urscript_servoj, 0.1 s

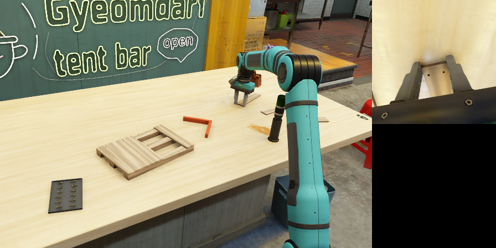R joints 30 29 79 0 70 45, 817 -432 15, 1 -1 -100, 96 26 1, 38. Base. Camera -257 784 725, 68 -56 -47, -60 -80 7
servoj([0.5177, 0.5107, 1.3865, -0.0040, 1.2287, 0.7871])
rq_move(167)
set_base([0.000, 0.000, 0.0000])

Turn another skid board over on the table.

servoj([0.5182, 0.5149, 1.3852, -0.0049, 1.2360, 0.7868])
rq_move(139)
set_base([0.000, 0.000, -0.0003])
